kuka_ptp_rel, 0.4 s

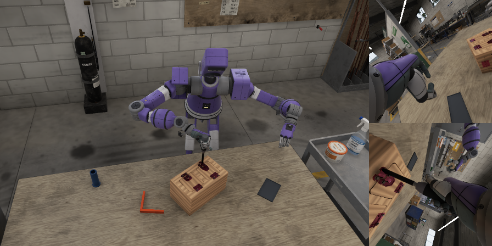R joints 96 56 -73 127 44 -30 -44, 537 -41 297, 93 20 -32, -23 97 -7, 0, tips 65 96 78, 21 30 72, 6 27 61, -12 24 56. L joints 28 66 25 112 86 -65 -12, 489 373 296, 31 -14 -94, -85 40 -34, 7, tips 17 -31 106, 18 -63 108, 7 -43 74, -10 -40 66. Torso joints 418. Base. Camera 1588 -211 1386, -76 3 -64, 1 100 3

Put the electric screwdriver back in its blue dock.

L: GRIP(7.6)
